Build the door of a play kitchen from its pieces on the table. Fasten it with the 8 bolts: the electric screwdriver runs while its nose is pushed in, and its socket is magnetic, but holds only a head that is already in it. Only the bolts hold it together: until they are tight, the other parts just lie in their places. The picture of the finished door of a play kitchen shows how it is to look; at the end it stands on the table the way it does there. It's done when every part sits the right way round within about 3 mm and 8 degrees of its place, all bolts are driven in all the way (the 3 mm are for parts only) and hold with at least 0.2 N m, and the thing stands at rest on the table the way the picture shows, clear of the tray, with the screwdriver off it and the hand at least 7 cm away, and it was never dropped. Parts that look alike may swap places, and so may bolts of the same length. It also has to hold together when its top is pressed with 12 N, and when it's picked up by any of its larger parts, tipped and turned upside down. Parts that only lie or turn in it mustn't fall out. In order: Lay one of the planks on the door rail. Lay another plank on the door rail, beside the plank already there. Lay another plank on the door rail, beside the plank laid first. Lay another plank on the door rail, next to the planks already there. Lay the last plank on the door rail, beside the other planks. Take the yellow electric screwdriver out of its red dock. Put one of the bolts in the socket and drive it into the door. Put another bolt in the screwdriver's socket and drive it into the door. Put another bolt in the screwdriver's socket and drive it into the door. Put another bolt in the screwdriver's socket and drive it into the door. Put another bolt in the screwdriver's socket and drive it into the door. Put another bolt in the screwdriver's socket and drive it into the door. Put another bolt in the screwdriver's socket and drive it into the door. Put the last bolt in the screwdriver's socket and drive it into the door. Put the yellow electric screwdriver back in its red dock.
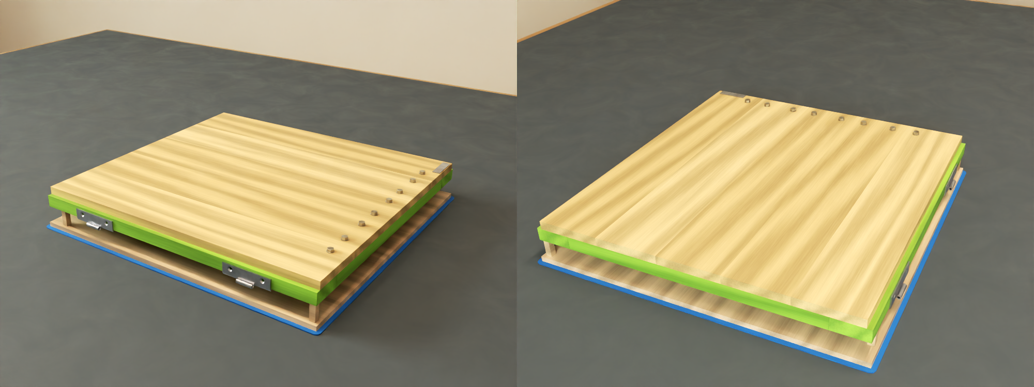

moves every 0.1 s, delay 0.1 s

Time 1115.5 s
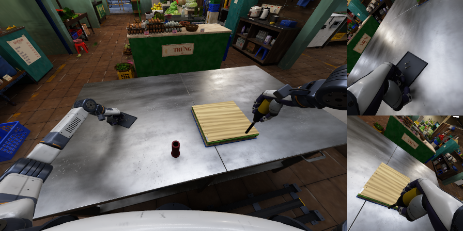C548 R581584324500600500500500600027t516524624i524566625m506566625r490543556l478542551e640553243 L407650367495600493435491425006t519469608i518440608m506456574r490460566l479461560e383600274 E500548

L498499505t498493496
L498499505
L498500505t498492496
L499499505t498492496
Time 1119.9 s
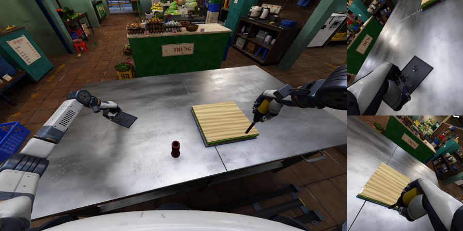C548 R582584324500600500500500600027t516524624i524566625m506566625r490543556l478542551e640553242 L406637369495600493436492423003t517466606i518440608m506456574r490460566l479461560e381596276 E500548

L491488505502486498500
L490496506503483498500
Rt502529490 L489499506503481499500
L489501506504481499500
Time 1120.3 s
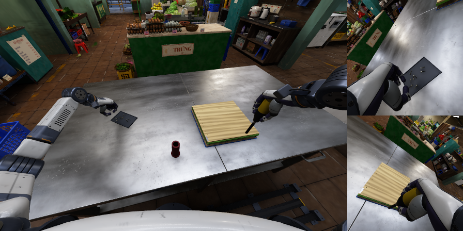C548 R581584324500600500500500600027t516524624i524566625m506566625r490543556l478542551e640553242 L403633372498600496453496412003t517466606i518440608m506456574r490460566l479461560e379595273 E500548

L489502506504482499500
L490510505503484499500
L493520505502488500500
L497526503501493500500
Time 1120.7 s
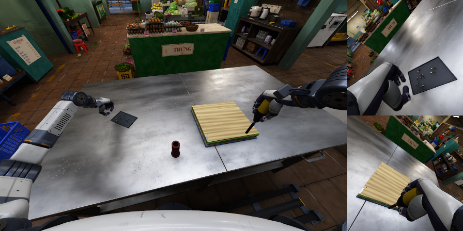C548 R581584324500600500500500600027t515524624i524566625m506566625r490543556l478542551e640553243 L398636374500600500477500403003t517466606i518440608m506456574r490460566l479461560e379598271 E500548

L499525501
L500518499
hold
hold
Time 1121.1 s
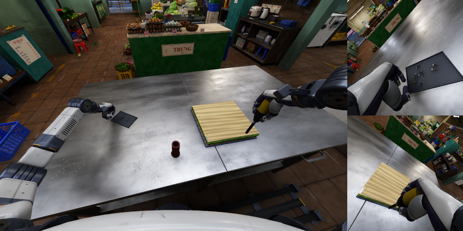C548 R582584324500600500500500600027t515524624i524566625m506566625r490543556l478542551e640553242 L398645375500600501481501402003t517466606i518440608m506456574r490460566l479461560e381601270 E500548

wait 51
Lt500500499i500501502
Ri498486495 Lt501496494i499504508
Lt502493489i499509514
Lt503491480i499511513
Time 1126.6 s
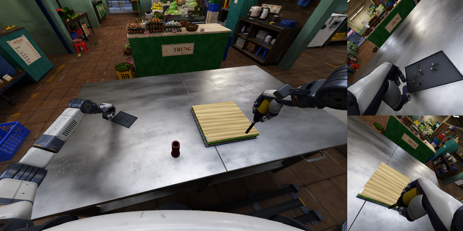C548 R581584324500600500500500600027t515524624i524566625m506566625r490543556l478542551e640553242 L398644375500600501481501402000t518464603i517441614m506456574r490460566l479461560e381601270 E500548

Lt503493481l499500500
Lt502496488
Lt501499494i501504499
Lt500500497i501504499
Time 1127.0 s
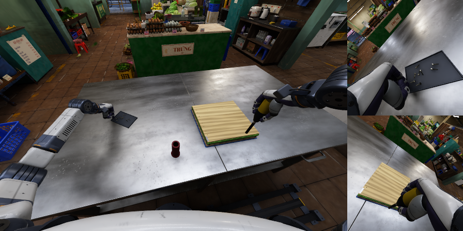C548 R581584324500600500500500600027t515524624i524566625m506566625r490543556l478542551e640553242 L398644375500600501481501402000t521456583i517451625m506456574r490460566l478461559e381601270 E500548

hold
Li500501500
Li499499500
hold
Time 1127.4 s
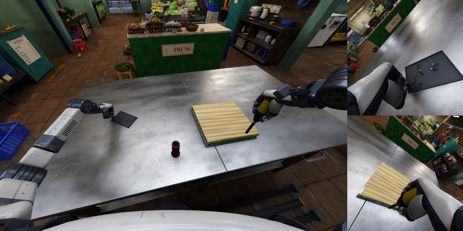C548 R581584324500600500500500600027t515524624i524566625m506566625r490543556l478542551e640553242 L398644375500600501481501402000t521456580i518453624m506456574r490460566l478461559e381601270 E500548

hold
hold
L501490500i500498501
L503478500500498500500
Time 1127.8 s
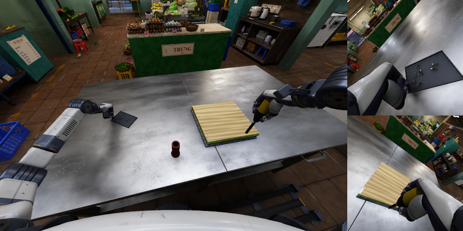C548 R581584324500600500500500600027t515524624i524566625m506566625r490543556l478542551e640553242 L398644375500600501481501402000t521456580i518455624m506456574r490460566l478461559e381601270 E500548

L511470497500493500500
L521472494500488500500
L522489494500488500500
L517509495499490500500
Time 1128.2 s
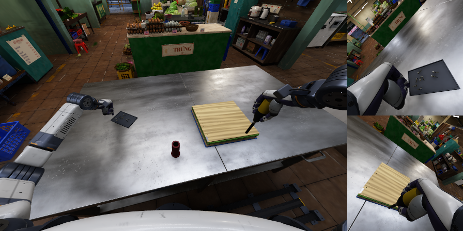C548 R582584324500600500500500600027t515524624i524566625m506566625r490543556l478542551e640553243 L404633373500600501492501400000t521456580i518453624m506456574r490460566l478461559e380600270 E500548

L509521497499494500500
L503522499
L501515500
L500506500
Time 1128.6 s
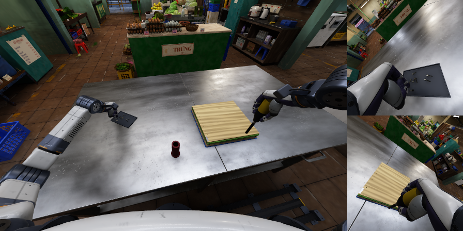C548 R582584324500600500500500600027t515524624i524566625m506566625r490543556l478542551e640553242 L407641372500600500500500400000t521456580i518453624m506456574r490460566l478461559e383603269 E500548

hold
hold
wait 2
L500500499
hold
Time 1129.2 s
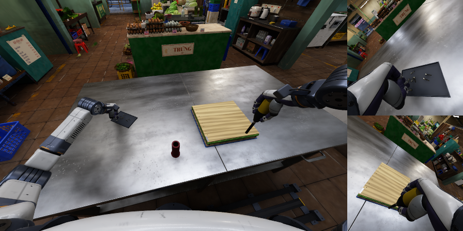C548 R582584324500600500500500600027t515524624i524566625m506566625r490543556l478542551e640553242 L407642372500600500499500400000t521456580i518453624m506456574r490460566l478461559e383603269 E500548

hold
L499501500
L499503500
L500505500
L500506500
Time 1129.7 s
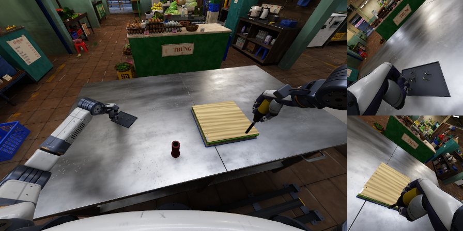C548 R582584324500600500500500600027t515524624i524566625m506566625r490543556l478542551e640553242 L407642372499600500499500400000t521456580i518453624m506456574r490460566l478461559e383604269 E500548

L500506499
L499506499
L499505500
L499502500499500500500
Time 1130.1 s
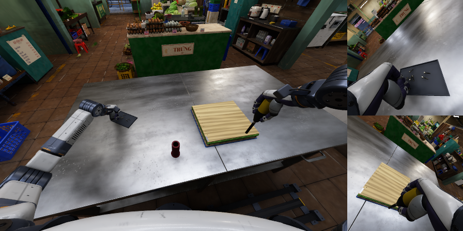C548 R582584324500600500500500600027t515524624i524566625m506566625r490543556l478542551e640553243 L407645372499600500499500400000t521456580i518453624m506456574r490460566l478461559e383604269 E500548

hold
hold
Rm500488495 L500500500
hold
hold
Ri498486496
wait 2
L500501500
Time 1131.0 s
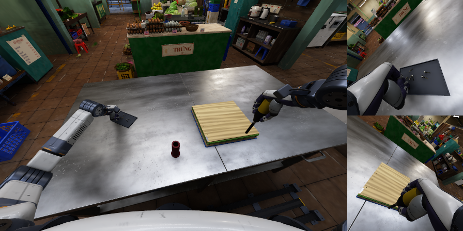C548 R581584324500600500500500600027t515524624i524566625m506566625r490543556l478542551e640553242 L407645372499600499499499400000t521456580i518453624m506456574r490460566l478461559e383604269 E500548

hold
L500502500
L500502500
L500502500
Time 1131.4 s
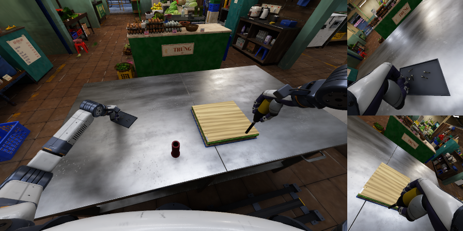C548 R581584324500600500500500600027t515524624i524566625m506566625r490543556l478542551e640553242 L407646372499600499499499400000t521456580i518453624m506456574r490460566l478461559e383604269 E500548

L500502501501500500500
L500502501
L500502500
L500500499i499499500
